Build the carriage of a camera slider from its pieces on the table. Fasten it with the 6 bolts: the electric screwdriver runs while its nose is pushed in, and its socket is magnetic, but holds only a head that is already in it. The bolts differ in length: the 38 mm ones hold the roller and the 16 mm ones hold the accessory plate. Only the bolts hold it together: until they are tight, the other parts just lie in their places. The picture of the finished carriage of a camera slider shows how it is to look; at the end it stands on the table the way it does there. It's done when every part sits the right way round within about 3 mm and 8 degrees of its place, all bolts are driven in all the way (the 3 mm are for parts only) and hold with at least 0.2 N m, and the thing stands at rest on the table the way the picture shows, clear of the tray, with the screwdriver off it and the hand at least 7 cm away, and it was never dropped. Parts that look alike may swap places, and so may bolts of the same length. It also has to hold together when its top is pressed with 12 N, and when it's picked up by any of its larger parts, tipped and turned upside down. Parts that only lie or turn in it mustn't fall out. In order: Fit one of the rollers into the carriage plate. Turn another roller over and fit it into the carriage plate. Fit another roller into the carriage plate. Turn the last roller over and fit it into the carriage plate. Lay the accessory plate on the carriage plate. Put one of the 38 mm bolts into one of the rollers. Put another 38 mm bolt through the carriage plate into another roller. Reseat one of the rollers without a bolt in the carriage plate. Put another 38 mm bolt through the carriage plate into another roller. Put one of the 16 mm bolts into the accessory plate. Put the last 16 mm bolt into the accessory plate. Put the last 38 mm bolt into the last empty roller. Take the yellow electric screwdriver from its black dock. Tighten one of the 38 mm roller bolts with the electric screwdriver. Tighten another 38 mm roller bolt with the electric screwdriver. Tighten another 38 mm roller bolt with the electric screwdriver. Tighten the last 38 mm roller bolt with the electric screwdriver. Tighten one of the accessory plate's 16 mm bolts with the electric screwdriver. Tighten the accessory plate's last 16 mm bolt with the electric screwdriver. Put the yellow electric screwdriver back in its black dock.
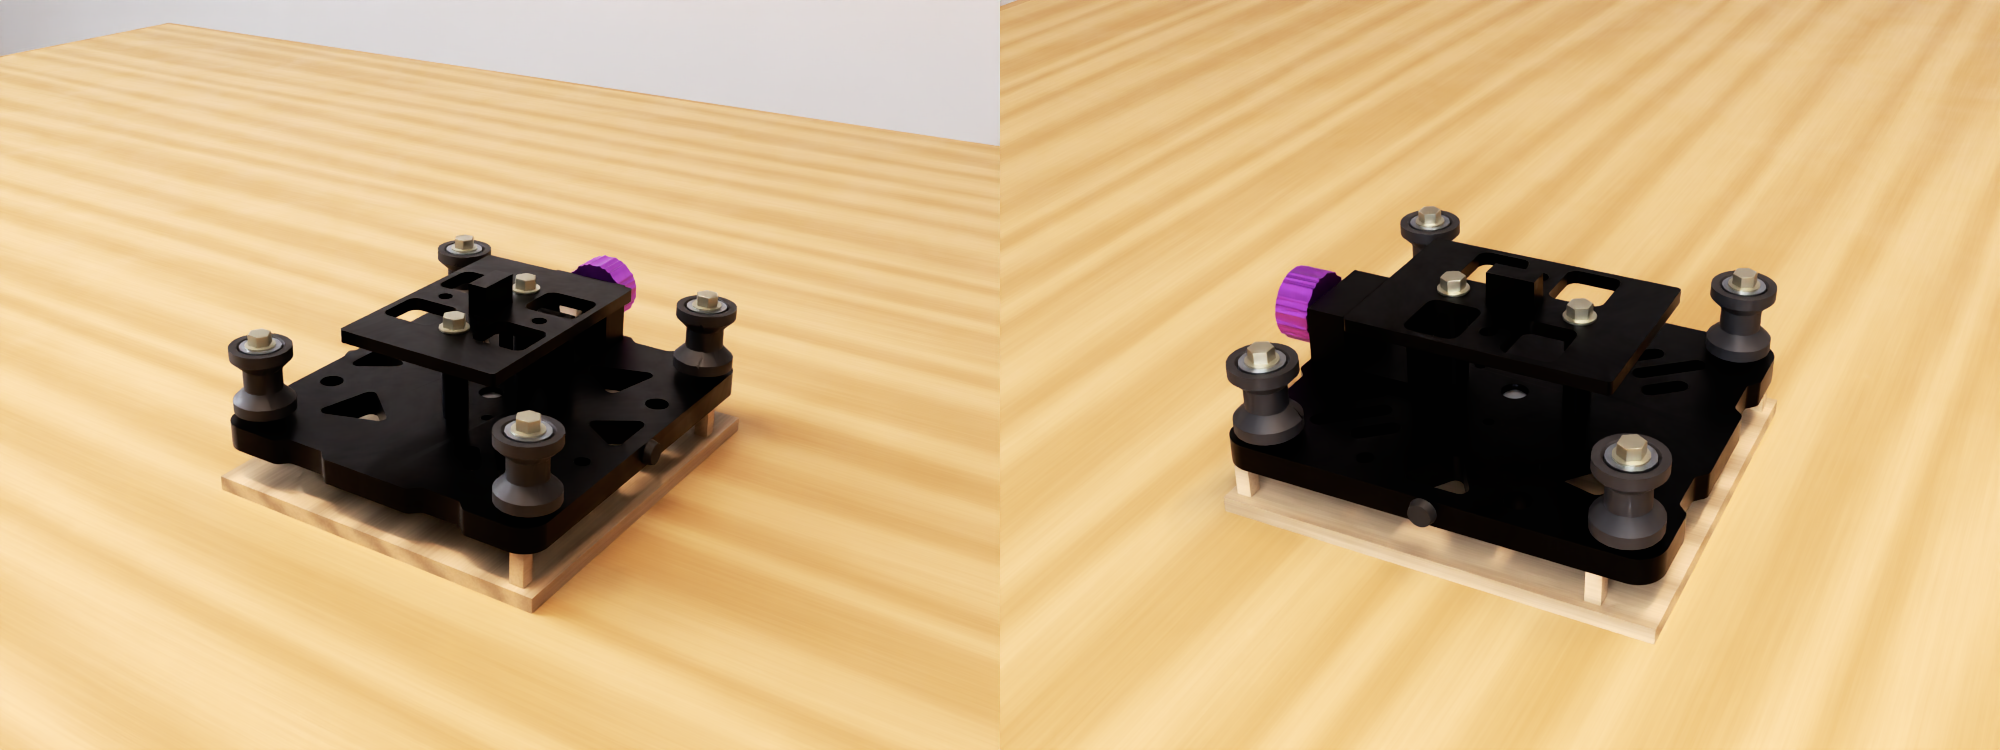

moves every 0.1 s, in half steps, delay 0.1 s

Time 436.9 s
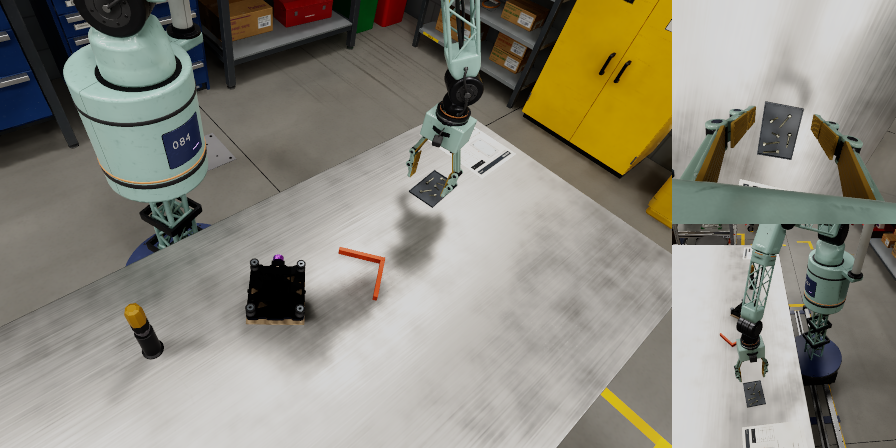C550 R595732495500600504421497561110e544541492

R498496501498462501500
R498496501500462500500
R498496501500462500500
R498498501500462500500
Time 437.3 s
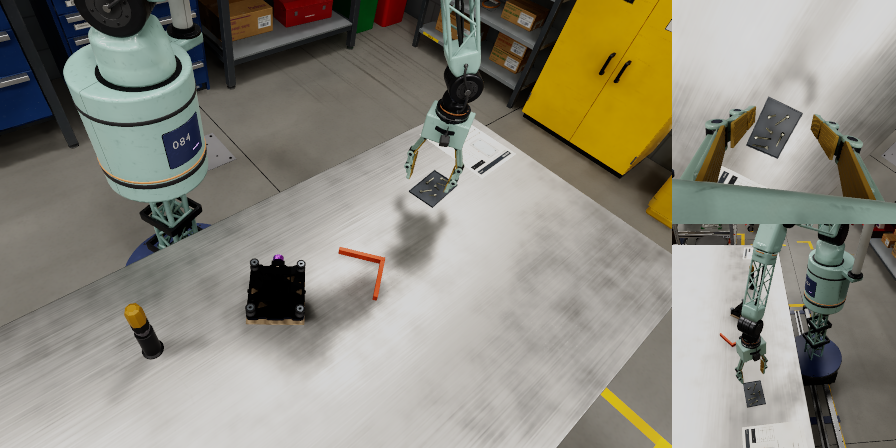C550 R595730495499600503407498537110e543540493

R497500503500462500500
R496500501500462500500
R495502504500462500500
R495500504500462500500
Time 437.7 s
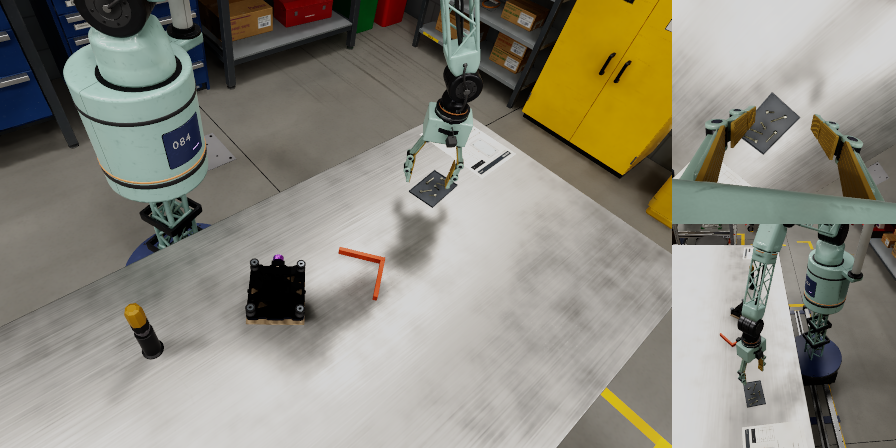C550 R594730495498600503401498510110e543539493

R497502503500462500460
R498500501500462500460
R499502503500462500460
R499500503500462500460
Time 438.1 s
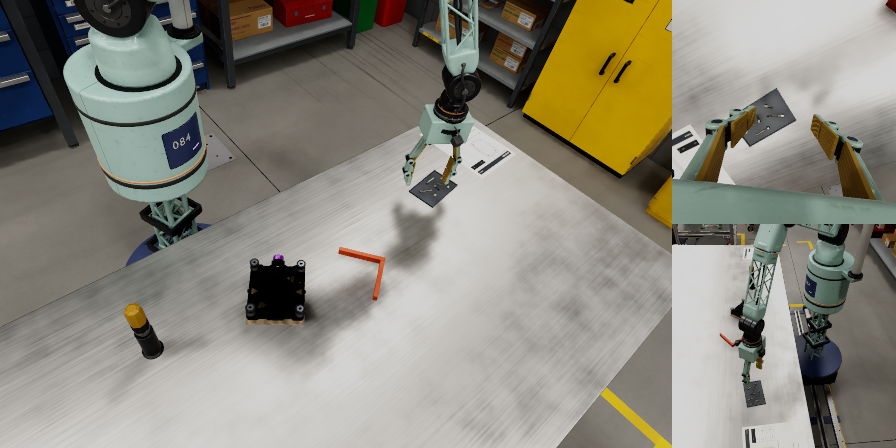C550 R593730495497600502402498482108e543539493

R499500503498462501460
R499500503498462501465
R499500503500462500500
R496500501500462500500
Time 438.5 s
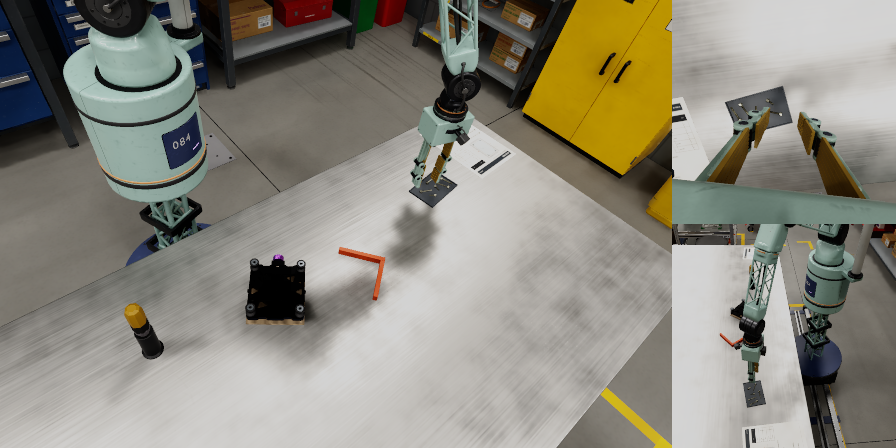C550 R592730496497600500411497455050e543539494

R496500501500462500500
R497502503500462500500
R498502501500462500500
R498502501500462500500
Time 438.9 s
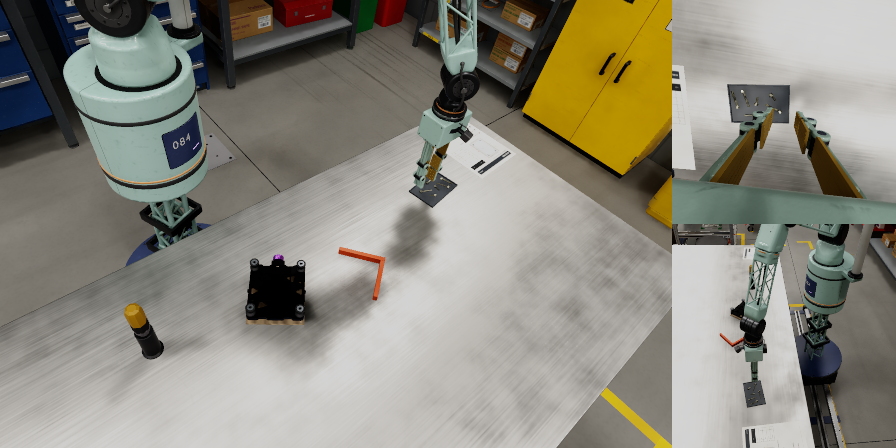C550 R592731496497600500426497432044e543539494

R498500501500462500500
R498502501500462500500
R498500501500462500500
R496500501500462500500
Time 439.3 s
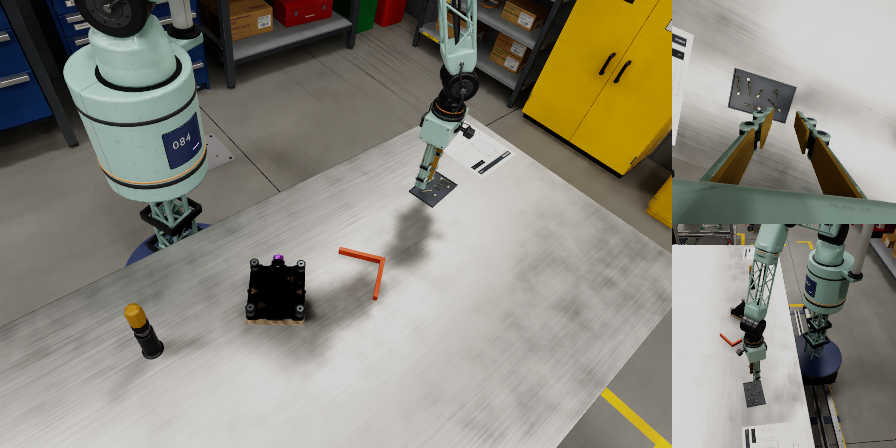C550 R591731496497600499448497415044e543539494

R496502501500462500500
R496502501500462500500
R497504503500462500500
R497504503500462500500
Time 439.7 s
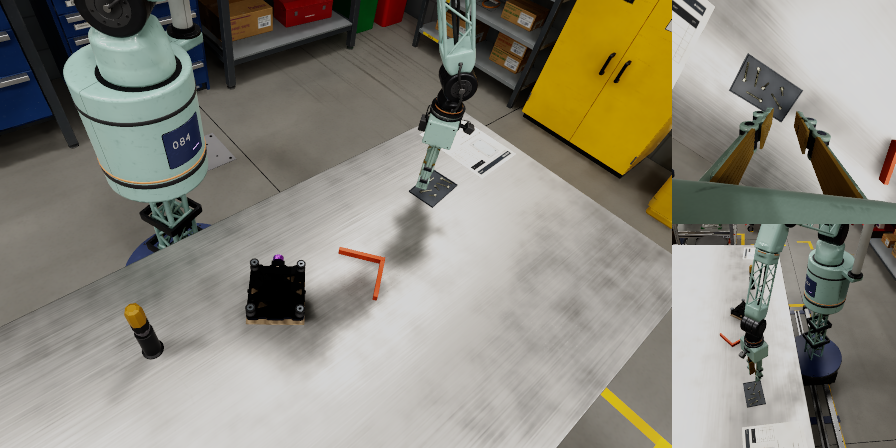C550 R591731495497600498474497404044e543539494

R497504503500462500500
R498504501500462500500
R498504501500462500500
R498504501498462501500
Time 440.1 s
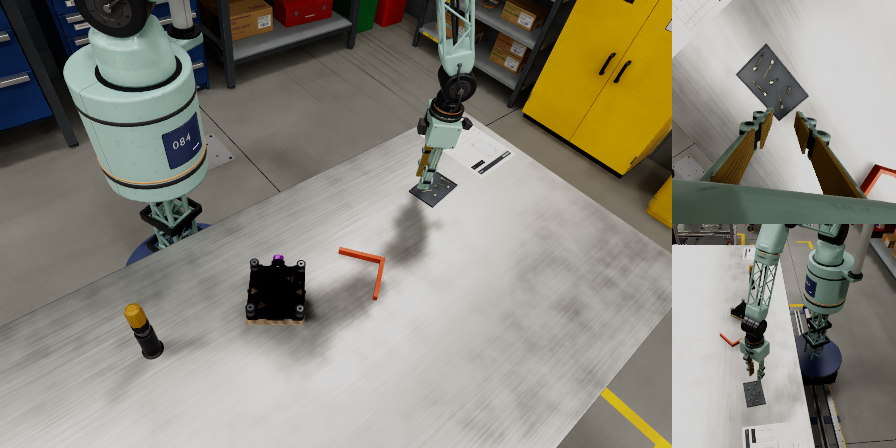C550 R590732496498600498501498400044e543540495

R499504503498462501500
R499506503500464500500
R501510502500470500500
R500522500500482500500
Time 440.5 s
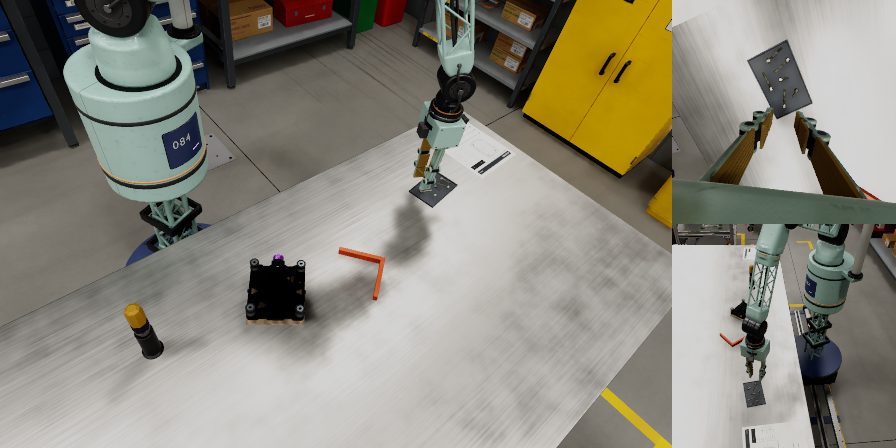C550 R590733496498600497529497404044e544540495

R502528499
R502520499
R502506499
hold
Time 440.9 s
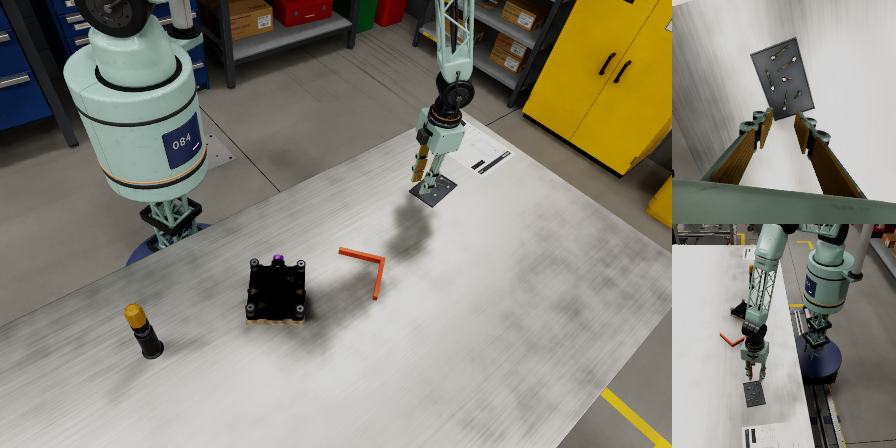C550 R591738495498600496537497407044e545544495

hold
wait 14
R500500500500500500471
R500504500
R500506500
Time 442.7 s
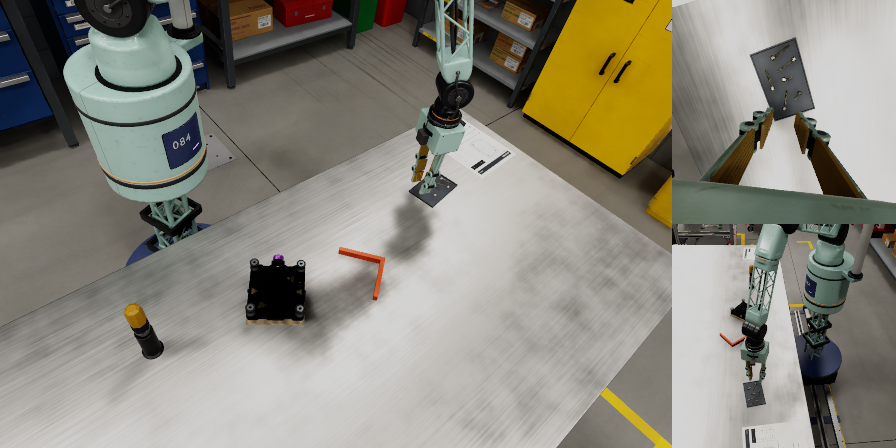C550 R591737496498600496536497407044e545544495

R500508500
R501508502
R501508502
R502508499
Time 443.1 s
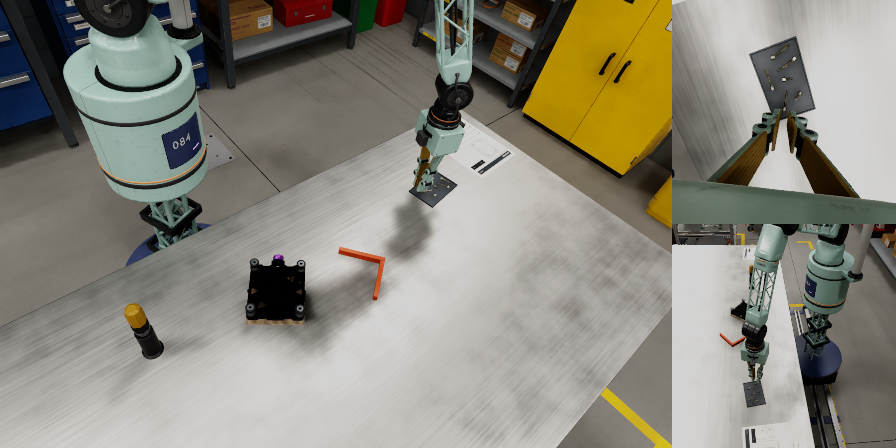C550 R591739496498600496536497407015e546546495

R502508499
R500510500
R498510501
R497510499
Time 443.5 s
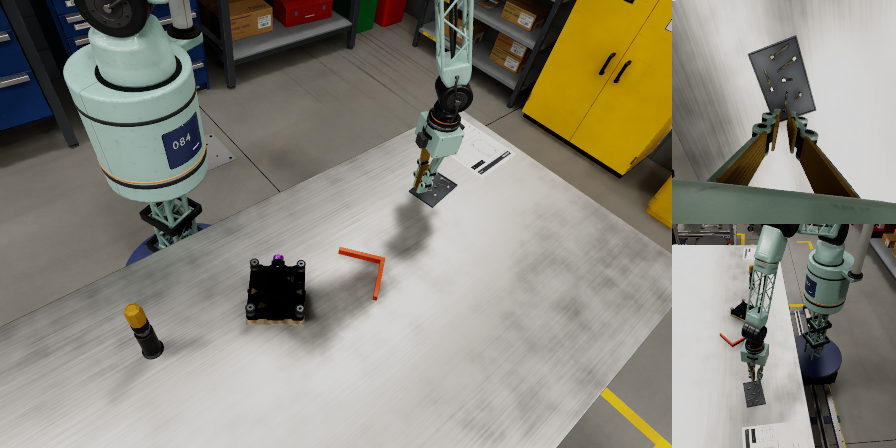C550 R591741496498600496536497407015e547547495

R500510500
R500512500
R498512501
R498510501
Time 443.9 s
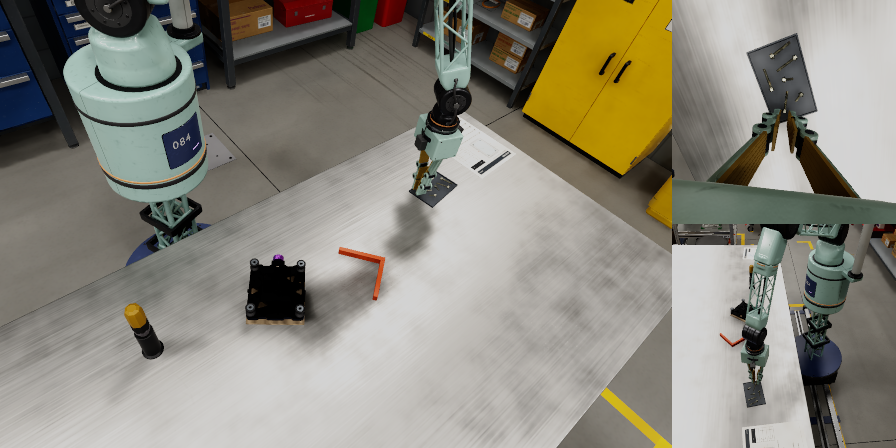C550 R591743496498600496536497407015e547549495

R500508500
R500508500
R500508500
R500506500
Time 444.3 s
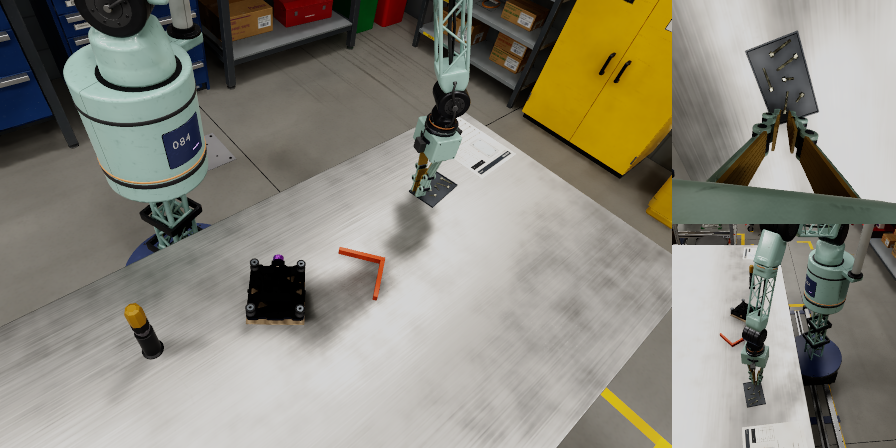C550 R591745496498600496536497407015e548551495

R500500500
hold
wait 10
R499502503
R499504503500500500485
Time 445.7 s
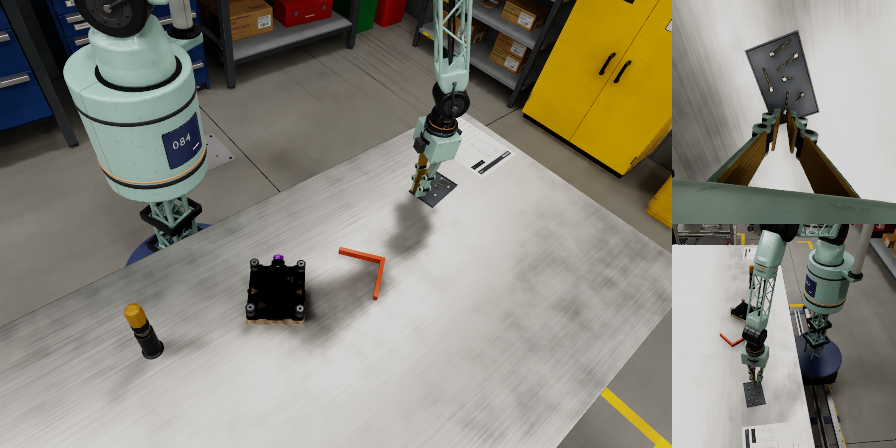C550 R591745496498600496536497407015e548551495

hold
R500504500
hold
hold
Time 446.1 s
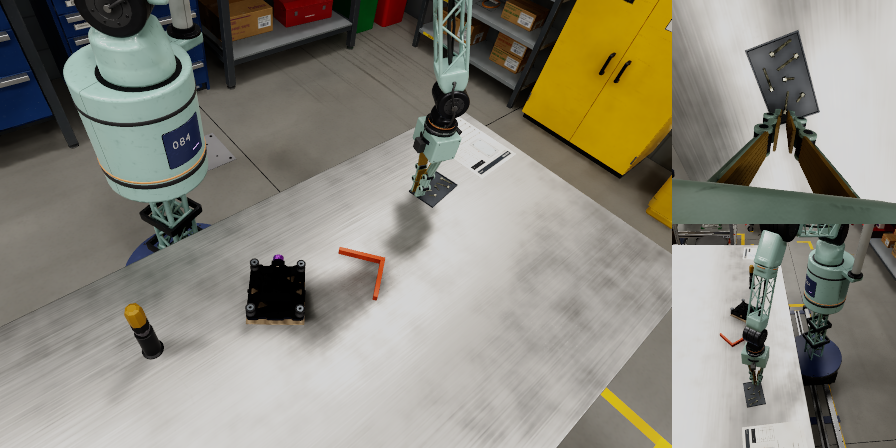C550 R591745496499600496536497407011e548551496

hold
R500498500
R500488500
R498474501
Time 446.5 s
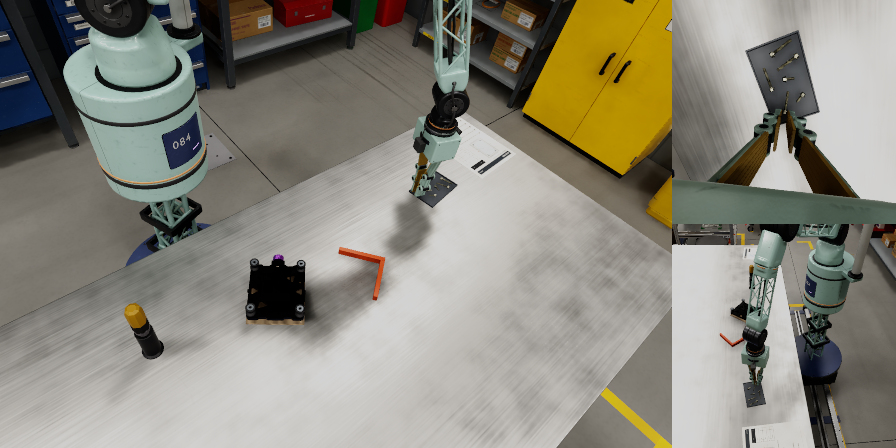C550 R591745496499600496536497407011e548551495

R497462499
R497462499
R499478498
hold
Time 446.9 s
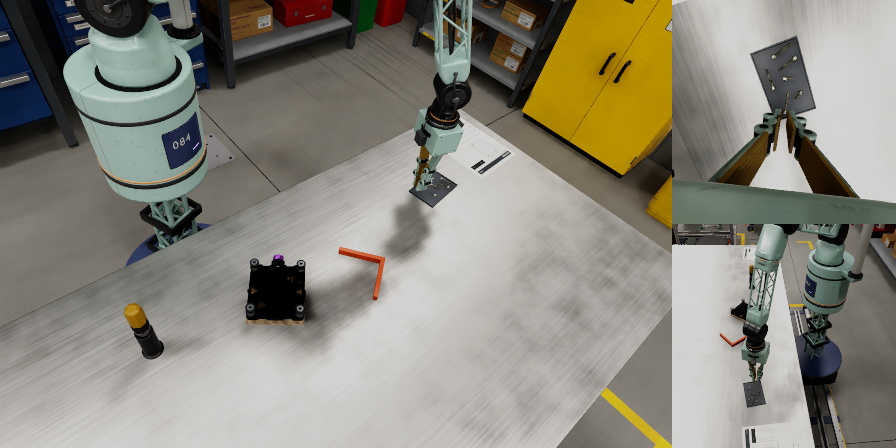C550 R590738496499600496536497407011e546545495

hold
hold
hold
hold
hold
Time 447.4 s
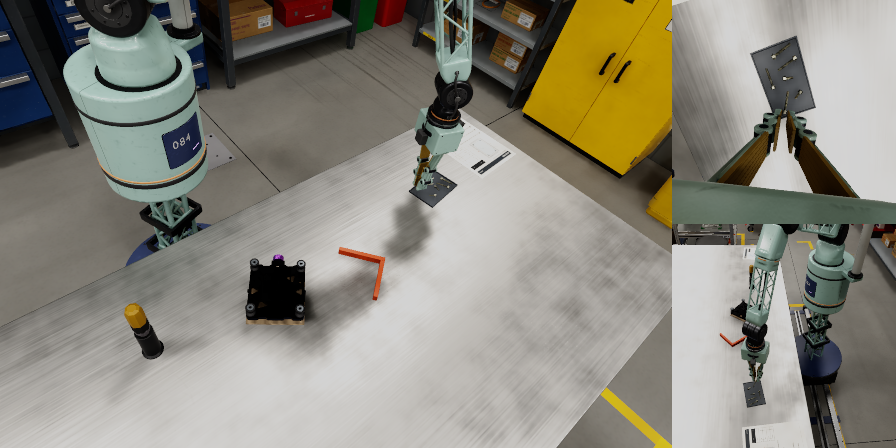C550 R590738496498600496536497407011e545544495

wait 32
R500496500
R499482498
R490470491
R464466471495500504500
R438470453493502509500
